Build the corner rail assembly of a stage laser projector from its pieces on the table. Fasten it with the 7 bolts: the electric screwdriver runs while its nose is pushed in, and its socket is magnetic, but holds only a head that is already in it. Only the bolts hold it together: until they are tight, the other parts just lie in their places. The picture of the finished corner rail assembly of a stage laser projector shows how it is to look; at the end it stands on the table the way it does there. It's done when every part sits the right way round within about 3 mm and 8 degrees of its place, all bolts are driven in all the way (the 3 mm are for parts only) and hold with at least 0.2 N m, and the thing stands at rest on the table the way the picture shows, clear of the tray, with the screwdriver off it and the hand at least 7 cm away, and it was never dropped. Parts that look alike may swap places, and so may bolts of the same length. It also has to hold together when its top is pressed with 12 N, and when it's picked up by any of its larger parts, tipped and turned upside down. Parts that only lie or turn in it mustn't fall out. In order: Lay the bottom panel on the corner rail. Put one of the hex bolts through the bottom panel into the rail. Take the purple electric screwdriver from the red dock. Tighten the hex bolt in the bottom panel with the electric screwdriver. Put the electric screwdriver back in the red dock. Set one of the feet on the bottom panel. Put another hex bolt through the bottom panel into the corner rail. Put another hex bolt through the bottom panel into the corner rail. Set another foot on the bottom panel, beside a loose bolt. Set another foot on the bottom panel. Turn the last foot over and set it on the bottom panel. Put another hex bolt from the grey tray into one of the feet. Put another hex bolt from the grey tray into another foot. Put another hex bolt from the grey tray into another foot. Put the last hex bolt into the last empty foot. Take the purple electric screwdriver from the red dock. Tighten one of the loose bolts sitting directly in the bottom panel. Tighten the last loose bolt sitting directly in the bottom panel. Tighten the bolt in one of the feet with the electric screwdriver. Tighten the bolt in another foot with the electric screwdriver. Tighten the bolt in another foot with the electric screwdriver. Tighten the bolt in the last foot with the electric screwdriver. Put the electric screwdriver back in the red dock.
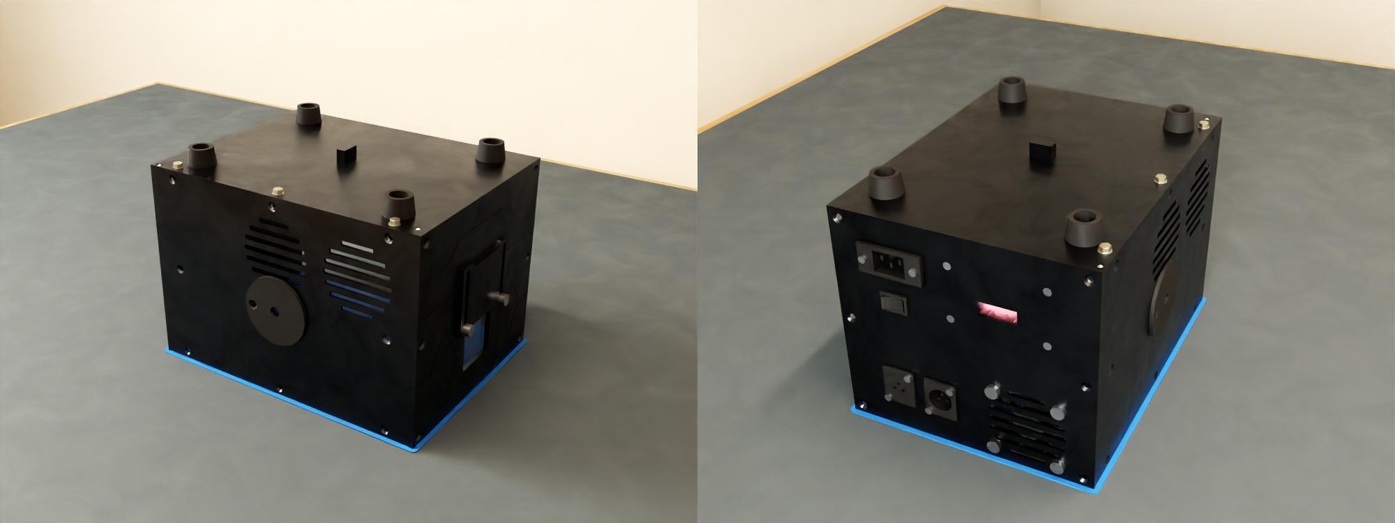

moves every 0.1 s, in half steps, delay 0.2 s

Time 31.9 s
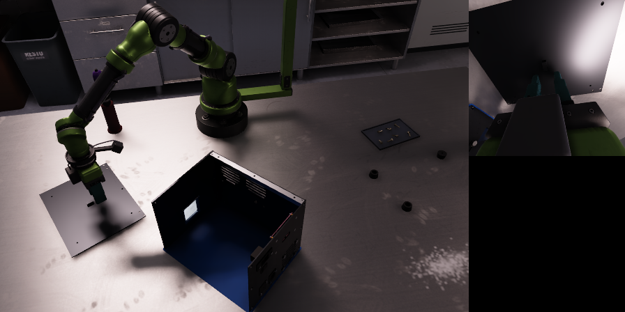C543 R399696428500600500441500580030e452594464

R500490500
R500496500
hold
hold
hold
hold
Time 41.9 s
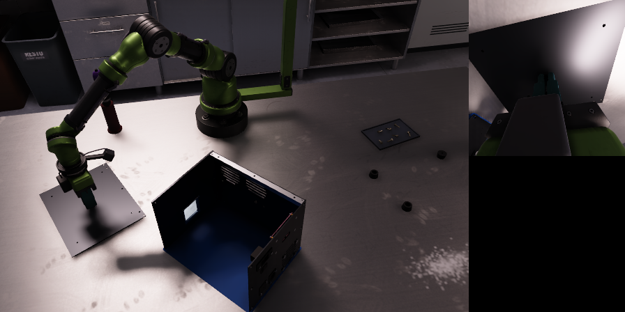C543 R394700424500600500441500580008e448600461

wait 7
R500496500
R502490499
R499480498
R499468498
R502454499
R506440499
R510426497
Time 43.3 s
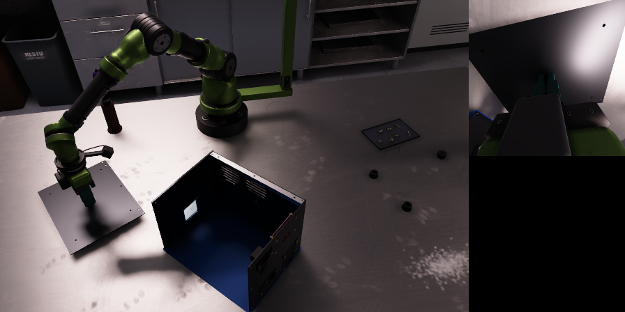C543 R394696424500600500441500580007e449598462

R514412493
R517404489500498500500
R518402491
R522406491
R528410488500498500500
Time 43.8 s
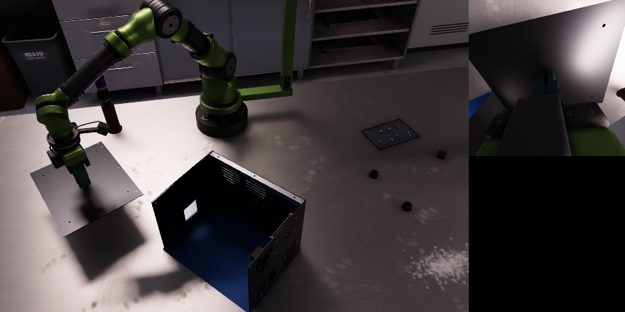C543 R397675423500600500440500580007e455590467

R535416485500496500500
R545424482499496498500
R555434477499496498500
R564442471500496500500
R572450466500494500500
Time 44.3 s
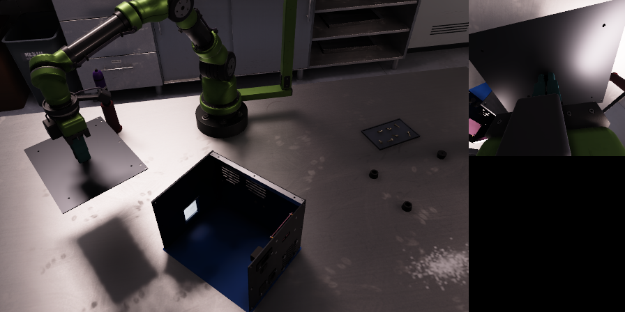C543 R406651419500600500438500579007e462584473

R580460462500494500500
R586468462500494500500
R589470462499492498500
R589476462499492498500
R589482460500492500500
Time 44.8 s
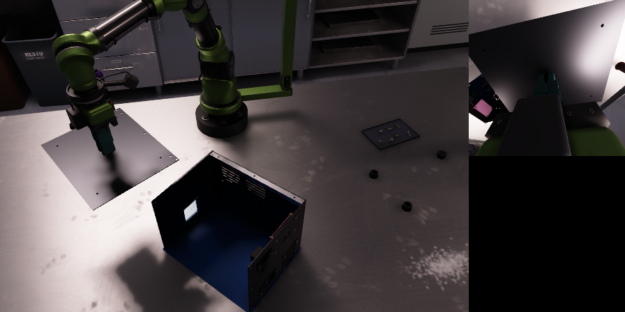C543 R426639410500600500434500575008e470581475

R589488460500494500500
R589492460499494498500
R591496459499492498500
R591500459500492500500
R591506459500492500500
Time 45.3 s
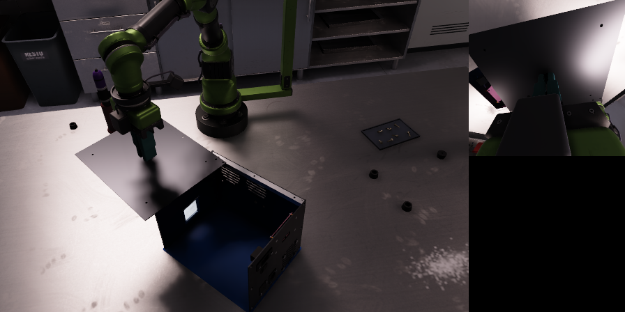C543 R451634399500600500429501571008e477581473

R589508455499492498500
R591512454499492498500
R593518458500494500500
R593528462500494500500
R589534469499492498500
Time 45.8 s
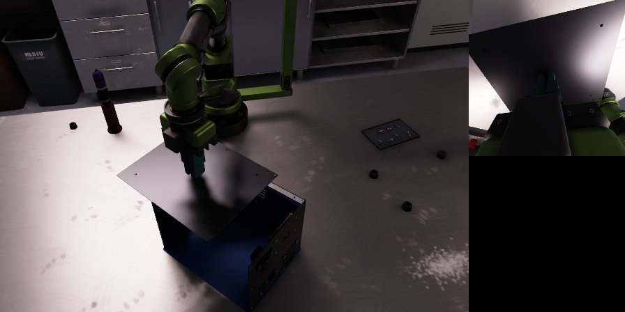C543 R476636387501600500424501565007e484587464

R581538478
R570540483497496499500
R547534488500496500500
R520524495
R504514498
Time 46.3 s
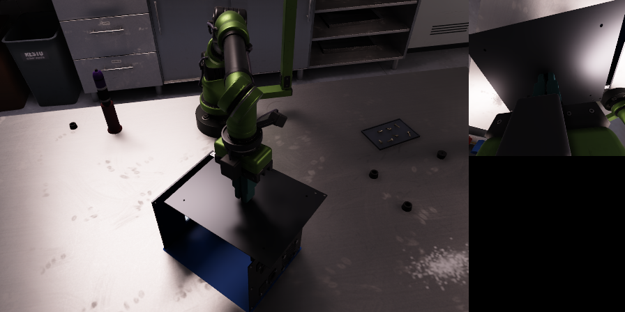C543 R499646380501600499421501561007e493594457

R500506500
hold
hold
hold
hold
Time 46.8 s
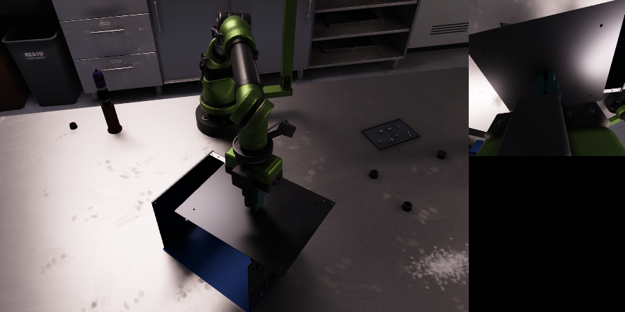C543 R502650379501600500420501561007e494595456

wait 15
R498498501
R495498503
R491500504
R483500511
R476502519
R468504525
R465506529
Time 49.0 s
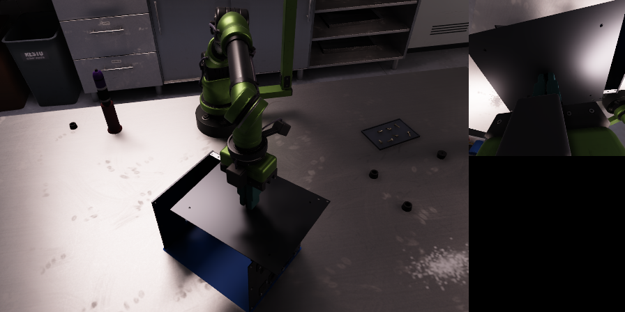C543 R499651380501600500420501561007e493594458

R468506525
R473506522500500500500
R483508515
R492508506
R496506502
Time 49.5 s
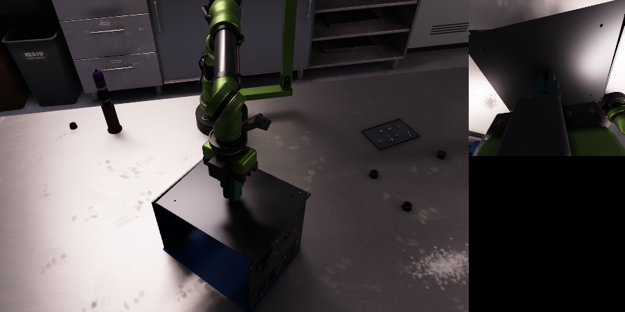C543 R491653387501600499420501561007e490587465

R498506501
R500506500
hold
R500502500
R500502500
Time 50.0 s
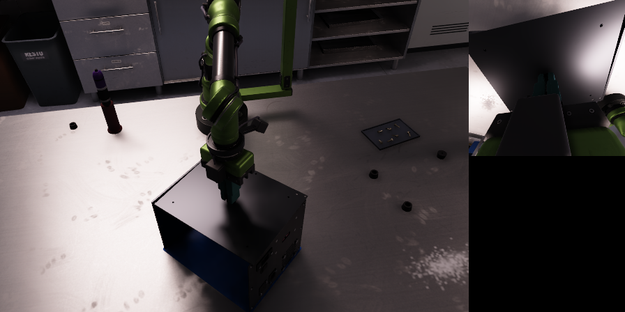C543 R490655388501600500420501561007e489587465

R500502500
R498502501
hold
hold
R496504502
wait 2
R498504501
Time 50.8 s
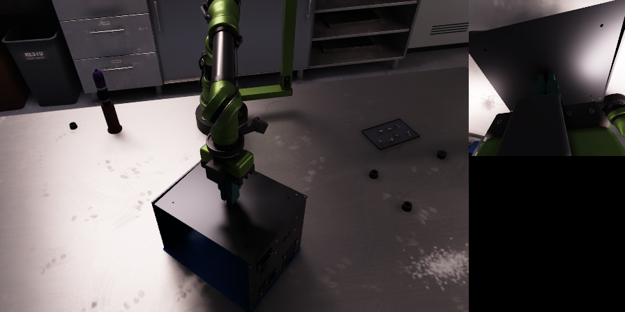C543 R490655388501600499420501561008e489587465

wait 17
R498504501500500500516
R498506501
hold
hold
hold
hold
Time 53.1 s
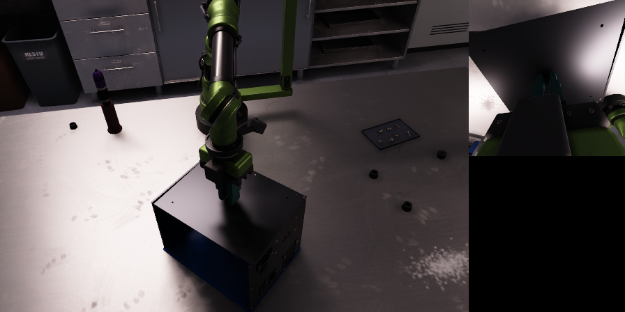C543 R489656388501600499421502561021e489586465

hold
R502494499
R502486499
R500470500
R500454500
R500454500
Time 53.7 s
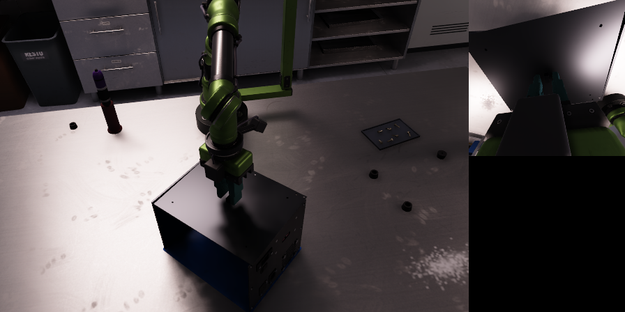C543 R490654388501600499420502561023e489586465

R498466501
R500480500
hold
hold
hold
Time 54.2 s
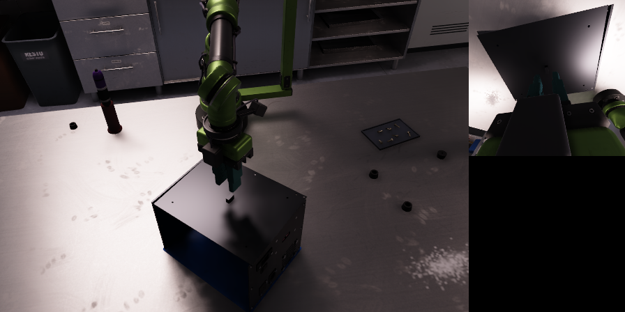C543 R489645388501600499421502561023e489586466

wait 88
R504498504500496500493
R514498511500492500500
R530498521500482500500
R547498532501470502500
R564496544501462502500
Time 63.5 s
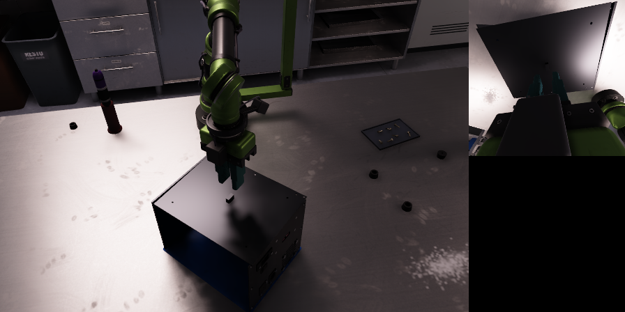C543 R492645390501600499418502557020e489585467

R580494554500454500500
R585496558500450500500
R586498555500448500500
R586496555501448502500
R586496555501450502500
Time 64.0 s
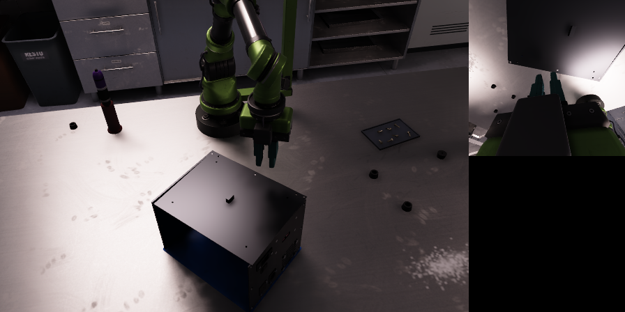C543 R512644403501600500402501519016e492580478

R585496554500450500500
R584498552500448500500
R580500554500448500500
R578502553502448499500
R570506550502448499500
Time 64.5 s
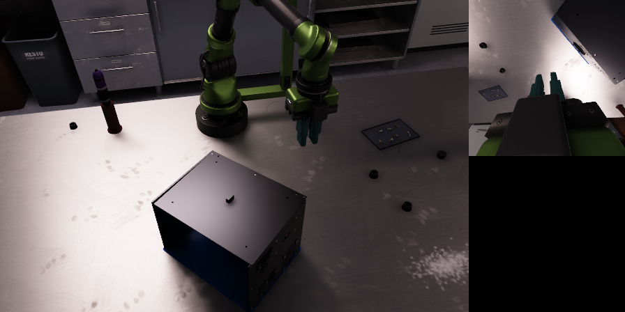C543 R535643418500600499405500470016e495577485

R562512547500448500500
R554518545500446500500
R546524542500446500500
R538530541500446500500
R534534541500446500500
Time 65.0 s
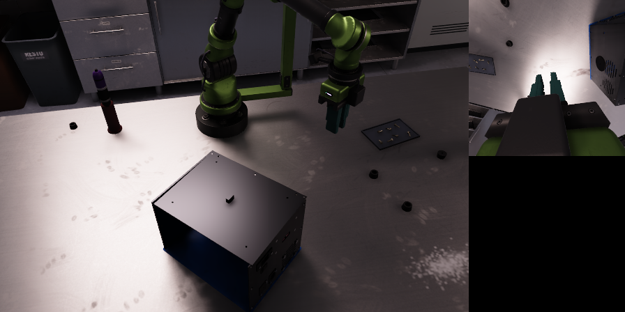C543 R552646431500600500431500427016e499577487

R530536538500444500500
R528536538500444500500
R528538538500444500500
R529538537500444500500
R529538537500446500500
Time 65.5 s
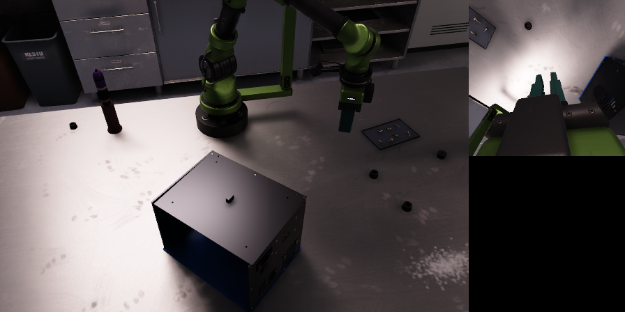C543 R561656442500600500478500403016e501578487

R529538537500446500500
R531536536500444500500
R531536536500444500500
R532534538500444500500
R532536538500444500500
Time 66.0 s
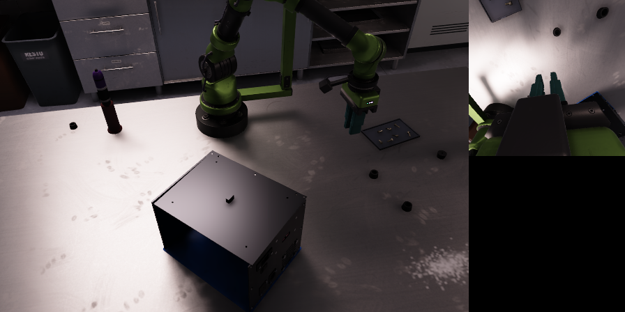C543 R569666452500600500531500405016e505579486

R529536537500444500500
R527538536500446500500
R527540536500446500500
R528538538500444500500e529516495
R528536538500444500500
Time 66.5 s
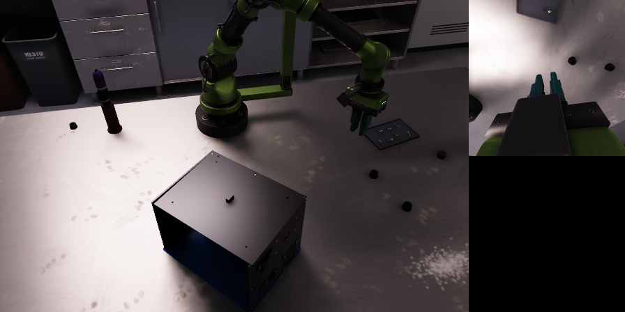C543 R578677462500600499575500434016e511583482

R528538538500444500500
R530538538500444500500
R530536538500446500500
R530534538500446500500
R530536538500444500500
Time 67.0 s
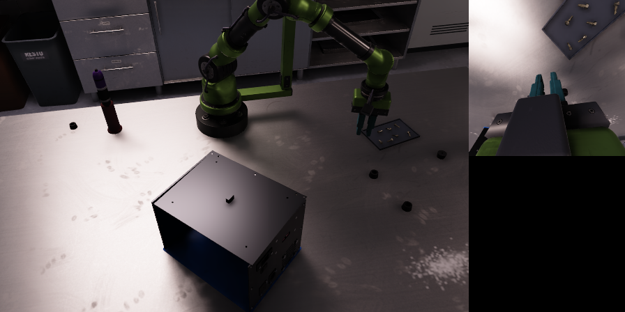C543 R585687473499600499598500482016e519588480

R529536535502448499500
R525530532502454499500
R520522526500464500500
R513516518500476500500
R508508507499488498500
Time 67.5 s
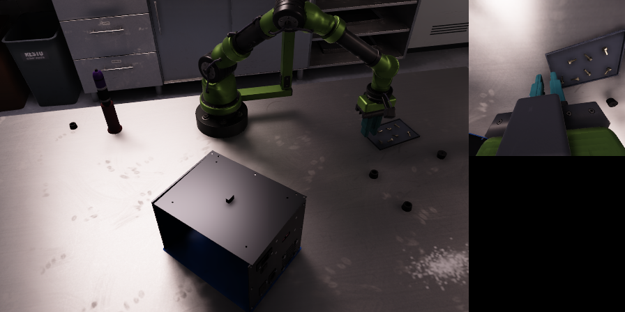C543 R593696482499600500596501529016e527596478

hold
R500500500
hold
hold
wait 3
R500502500
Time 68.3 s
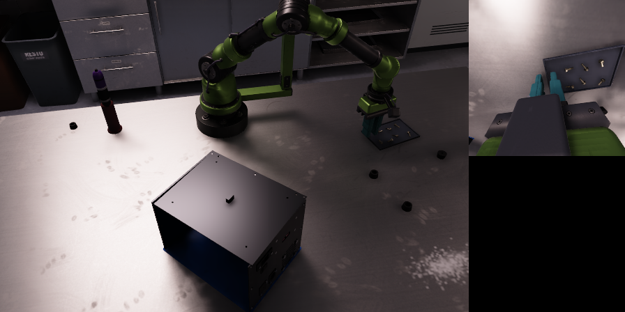C543 R594698484500600499593500537016e530598478

R500508500
R500514500
R499514503
R501512502
R500510500
R499506498
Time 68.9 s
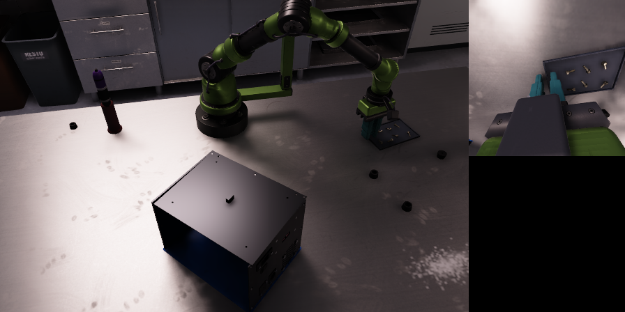C543 R594700484500600499593500537016e530599478

hold
R500502500
R500502500500500500484
R500500500
hold
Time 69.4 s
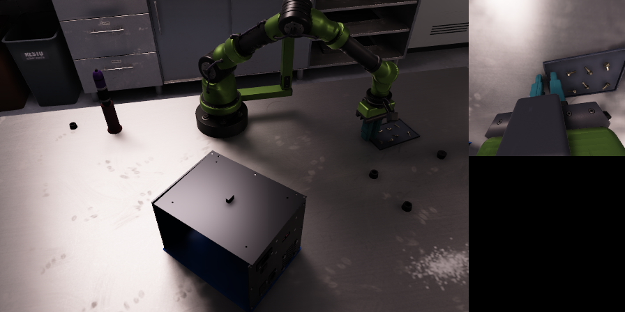C543 R594702484500600499593500537016e531600478

hold
hold
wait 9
R496500497
R491500496
R483500493501500502500
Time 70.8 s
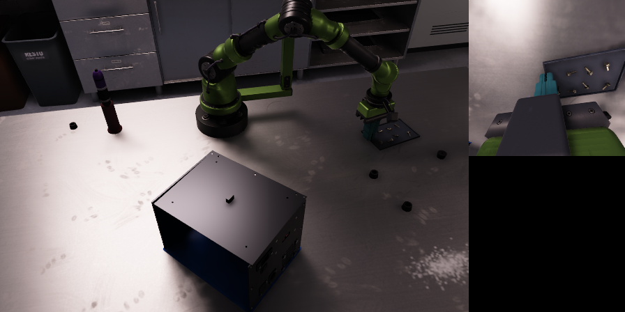C543 R594702484500600499593500537003e531600478

R475498490
R467498487499500503500
R469498487
R469498487
R474500488
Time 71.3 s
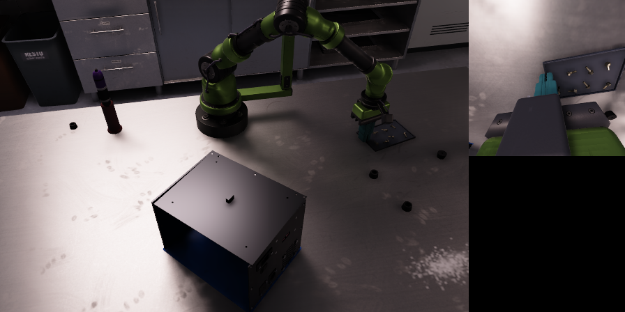C543 R590702482501600500593499538003e528598476

R480500492
R485500492
hold
hold
hold
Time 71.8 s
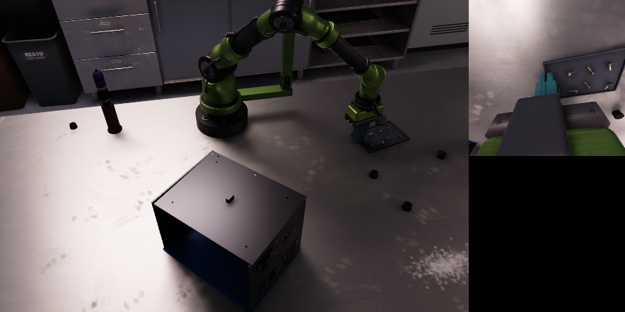C543 R586702481501600500593499538003e525595476

hold
hold
R494500496499502503514
R494500496499502503511
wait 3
R500500500500500500500
hold
R500496500
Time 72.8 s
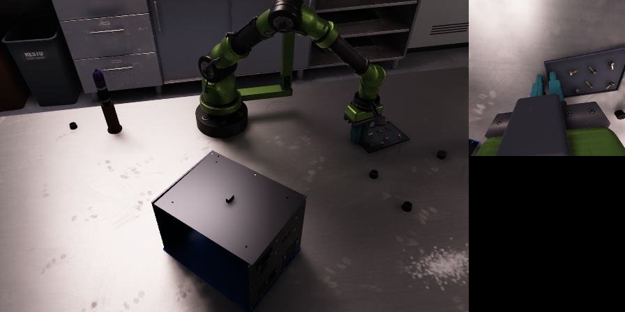C543 R585702480500600500593500537014e525595476

R499488498
R499476498
R502466499
R502474499
R500490500
hold
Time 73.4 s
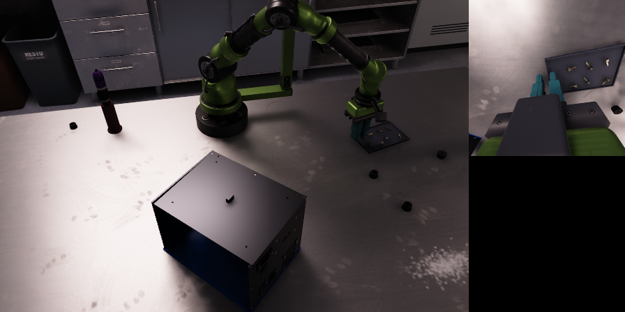C543 R585697480500600500593500537014e523593477

hold
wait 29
R498496501500502500500
R495488503500506500500
R488476504500512500500
R480456505500522500500
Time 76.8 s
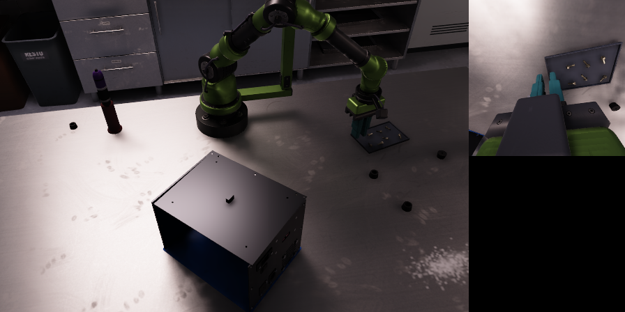C543 R585695480500600500593500536014e522592477

R473436509500532500500
R463422512500540500500
R459416512500544500500
R458412514500546500500
R458410514501546502500
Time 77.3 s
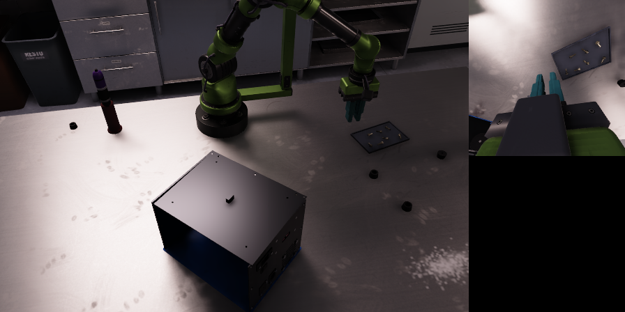C543 R577679483501600499600500509014e512583484

R462410513501546502500
R468418512501546502500
R473430509500546500500
R484446504500548500500
R498464501501548502500
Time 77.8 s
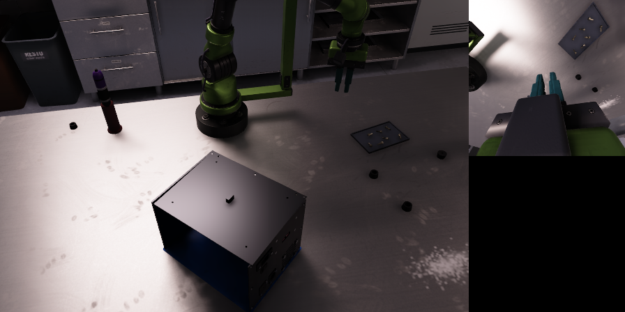C543 R567656486500600499594500466014e496573499

R513484500501548502500
R528502497500550500500
R539520494500552500500
R551538490500552500500
R560550486499552498500
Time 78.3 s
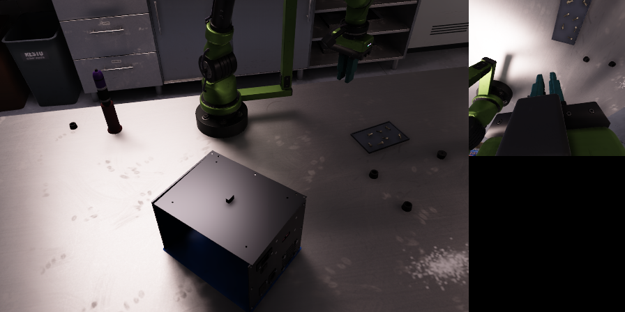C543 R570650486500600499568500427014e495573501

R568560484499554498500
R572564484501554497500
R573566481501554497500
R573566481499554498500
R574566483499554498500
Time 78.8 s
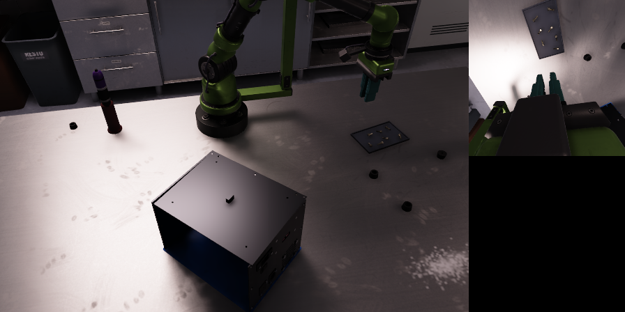C543 R588665482500600500524500403014e512581489

R574564483499554498500
R572562484499554498500
R570562483499552498500e564572490
R564560481499548498500e556576483
R551554486501540497500e542570481
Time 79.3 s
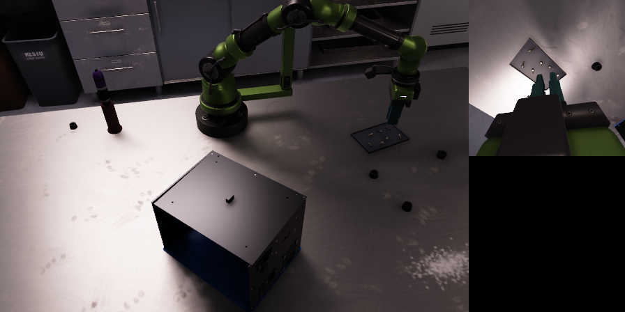C543 R607683477499600499473499404014e533597485

R530542492501522497500
R511528495
R504512498
R500504500
hold
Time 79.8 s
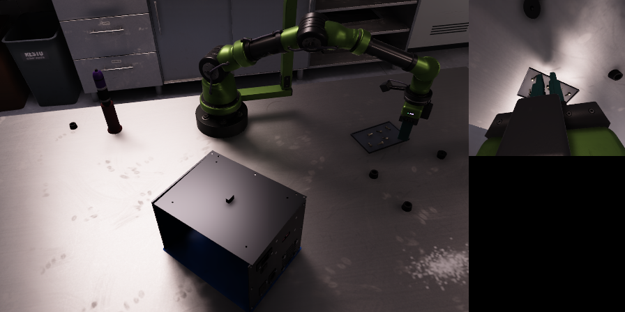C543 R616695475500600500451500413014e543612482

hold
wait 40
R496502502500502500500
R493506504
R488510508500504500500
R484512513500506500500
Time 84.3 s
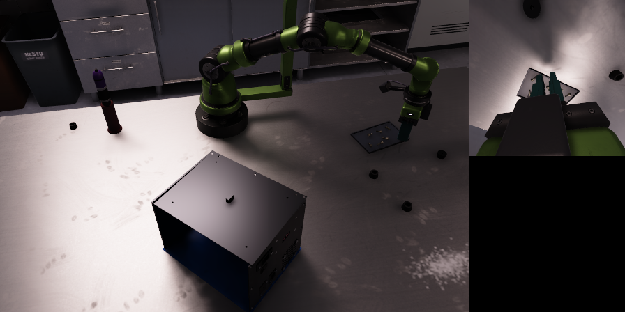C543 R616695475500600500451500413014e543612482

R481514516500506500500
R483514515500506500500
R486514512500506500500
R490514507
R495512503
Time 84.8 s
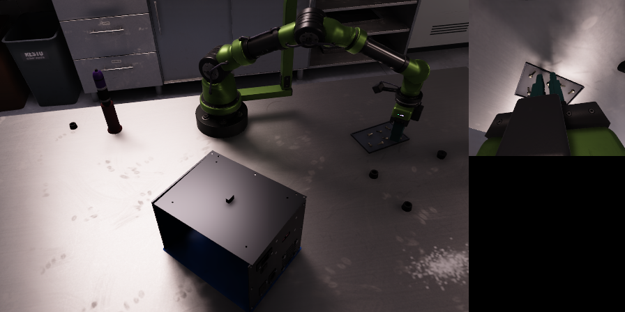C543 R612698478500600499447500415014e541609482

R498508501
R500506500
hold
hold
R500502500500500500486
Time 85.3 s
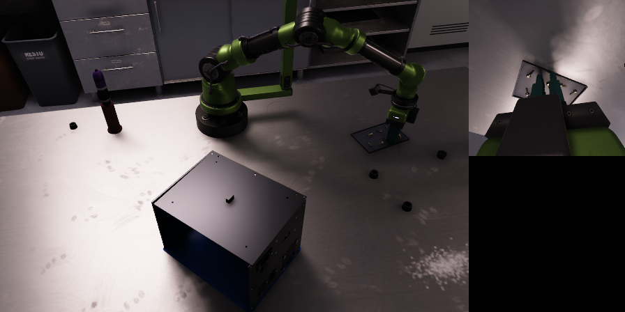C543 R610701479500600499446500416014e541609482

hold
hold
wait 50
R500498500
R500492500
R497480499500502500500
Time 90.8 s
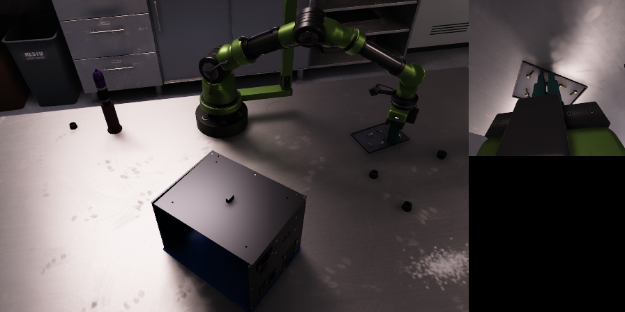C543 R611701479500600499446499416008e541609482

R493470495499504498500
R474464484495514494500
R449462474492526488500
R430464463487536484500
R419464458483542484500
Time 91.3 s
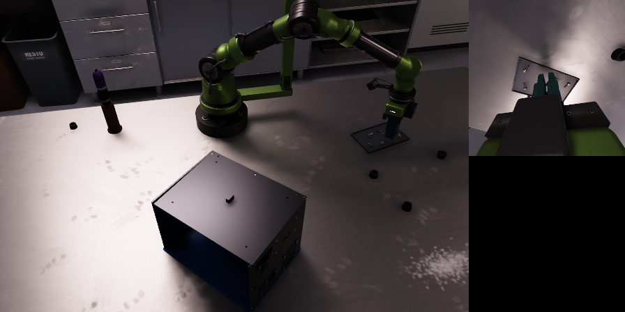C543 R606694477504600497439499420008e537603482

R415464455481544485500
R413464452479544486500
R411464451479544488500
R410462453478544491500
R410462453478544491500
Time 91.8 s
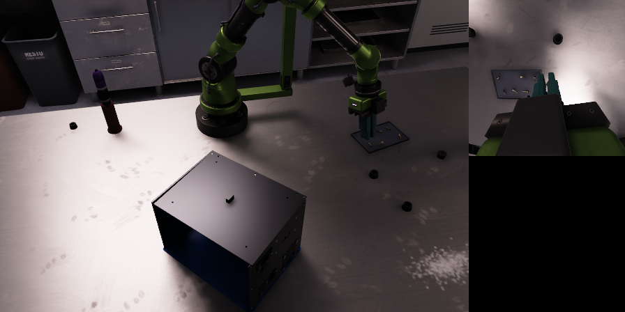C543 R584684465514596476413500450008e517583490

R407460453477544494500
R405460453476544496500e446478527
R405460453474544497500
R403460454473546500500
R404458456474546502500
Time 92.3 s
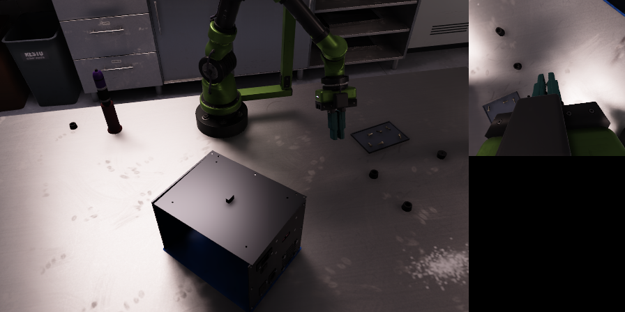C543 R558673452505587451401500490008e501574501

R403456454473544504500
R403456454475544508500
R403458457476546510500
R402458460474546511500
R402460460475544513500
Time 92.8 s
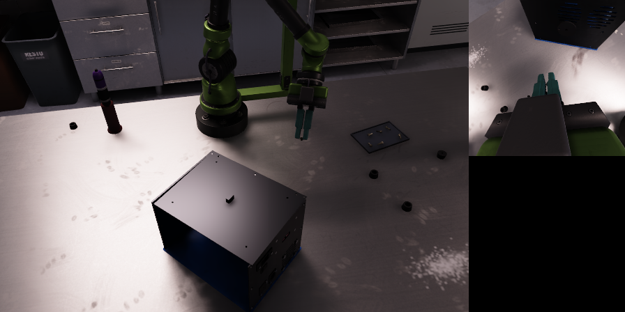C543 R532662440479573435405500531008e490572506

R403462459479544515500
R403462459479546517500
R403458461479546517500
R401456462480544519500
R402456464484544521500
